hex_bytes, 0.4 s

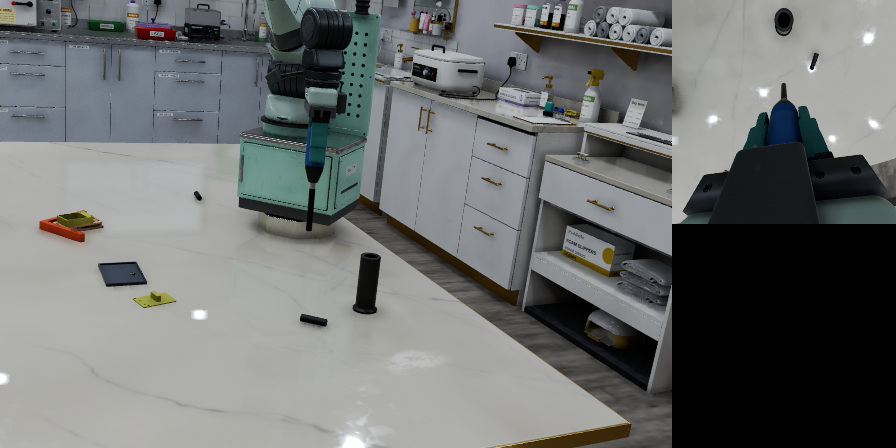R -8 299 1437, 1 100 0, 12 0 -99, 37. Camera 598, 3 29 96, 100 -10 0

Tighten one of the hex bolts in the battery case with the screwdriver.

3D06B08458037F59AEFF1
